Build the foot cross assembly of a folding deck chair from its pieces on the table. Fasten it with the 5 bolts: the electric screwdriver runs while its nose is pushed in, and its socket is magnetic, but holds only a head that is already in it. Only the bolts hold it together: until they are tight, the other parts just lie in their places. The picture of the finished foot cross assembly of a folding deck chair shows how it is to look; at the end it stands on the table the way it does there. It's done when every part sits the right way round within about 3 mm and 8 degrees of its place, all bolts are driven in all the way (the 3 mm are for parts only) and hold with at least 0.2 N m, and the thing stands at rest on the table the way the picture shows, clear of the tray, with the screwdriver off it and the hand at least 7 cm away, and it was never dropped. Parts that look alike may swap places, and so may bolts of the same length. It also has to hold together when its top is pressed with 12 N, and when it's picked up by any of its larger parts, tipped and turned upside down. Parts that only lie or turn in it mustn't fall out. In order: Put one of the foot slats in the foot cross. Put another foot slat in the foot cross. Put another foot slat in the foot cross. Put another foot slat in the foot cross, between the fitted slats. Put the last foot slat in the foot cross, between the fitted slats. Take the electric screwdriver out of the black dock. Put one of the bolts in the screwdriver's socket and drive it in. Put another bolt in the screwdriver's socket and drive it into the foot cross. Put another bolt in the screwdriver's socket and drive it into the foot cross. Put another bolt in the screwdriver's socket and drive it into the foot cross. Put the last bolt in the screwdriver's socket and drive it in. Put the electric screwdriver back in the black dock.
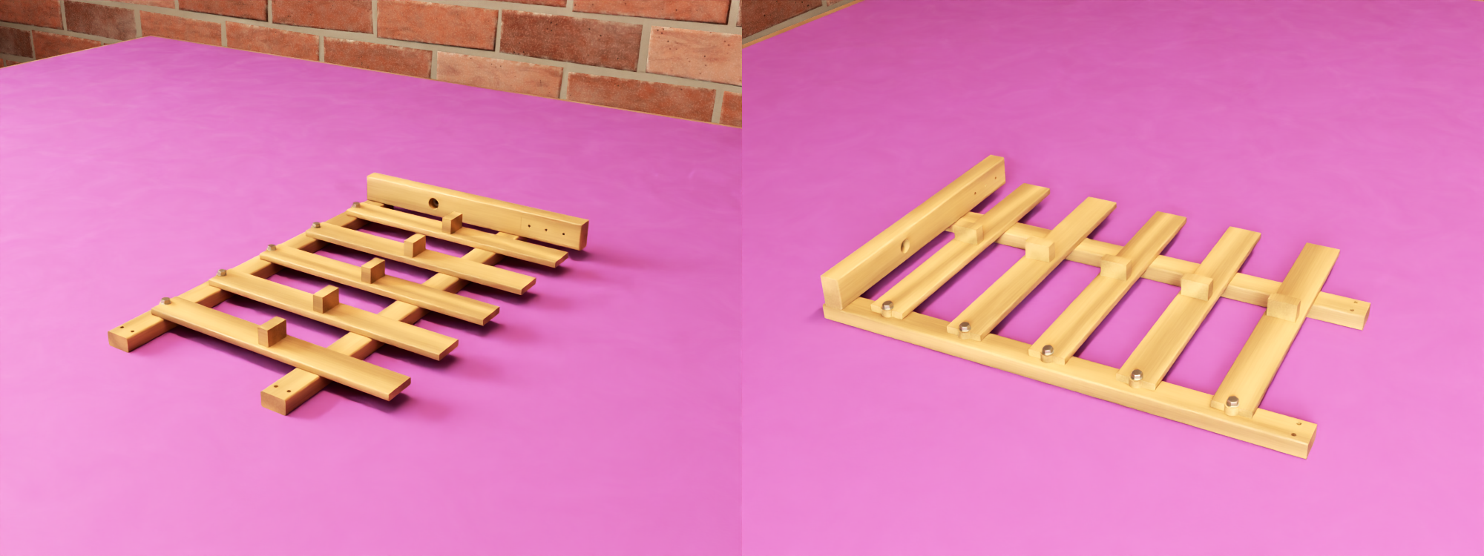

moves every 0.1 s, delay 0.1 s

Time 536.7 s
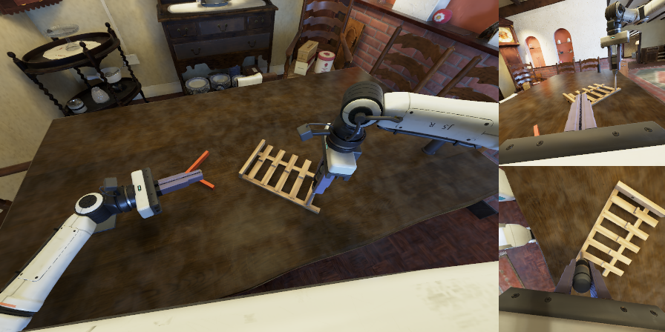C553 R546614318502600498517502599029e615542286 L463614330587510548548498412002e394596225 E493553

hold
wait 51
R501501502499500501500
R502501505496500503500
R505502509492500505500
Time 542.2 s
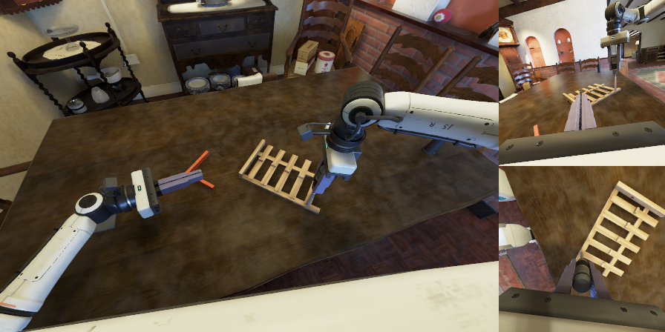C553 R547614318502600497517503599029e615542286 L463614330587510548548498412002e394596225 E493553

R507503513488500507500
R508504515486500508500
R508505516486500508500
R508506516486500508500
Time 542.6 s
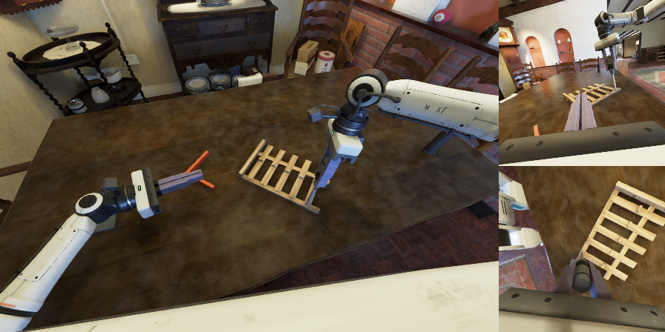C553 R550614324491597478515523596029e613543287 L463614330587510548548498412002e394596225 E493553

R508507515487500507500
R507500512492500505500e486501511
R505491510
R501482508
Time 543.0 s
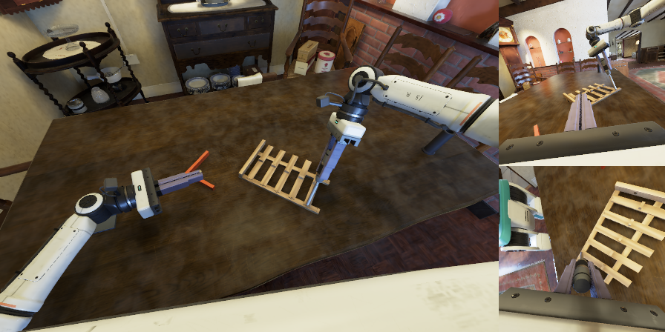C553 R553616330481589459512544589029e607546292 L463615329587510548548498412002e395596225 E493553

R495478506501499499500
R482478504503497499500
R469482500504496500500
R460482498505495499500 L500500500
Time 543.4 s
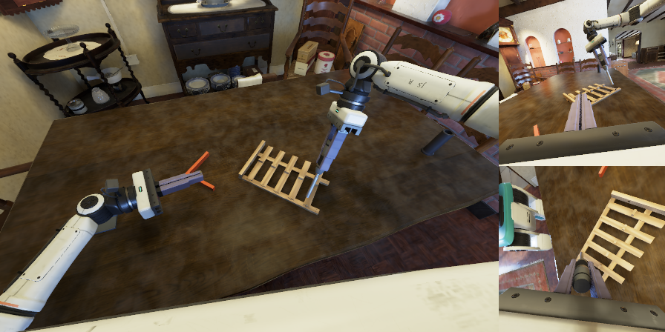C553 R550608333482591462510540591029e605543294 L463616330587510548548498412002e395596225 E493553

R456481497506495499500
R454481497506495500500
R454482497506495500500
R454481497507494499500e473487515
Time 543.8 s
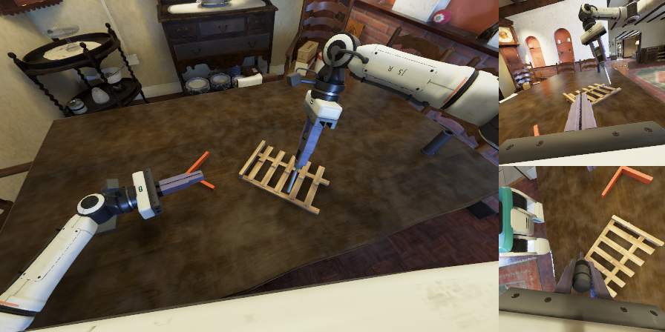C553 R531600332486594469503532595029e597540300 L463616330587510548548498412002e395596225 E493553

R453481496507494499500
R453481496506495498500
R452481497506495498500
R453482497506494499500
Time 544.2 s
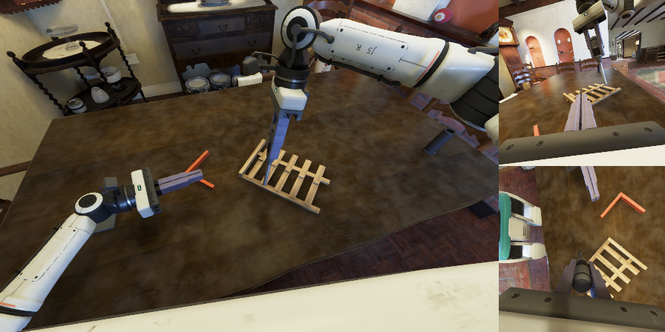C553 R510590330491597478496522597029e583533306 L463614330587510547548498412002e394596225 E493553

R455480497506494499500
R456479497506494498500
R455479497506494498500
R455480498506494498500
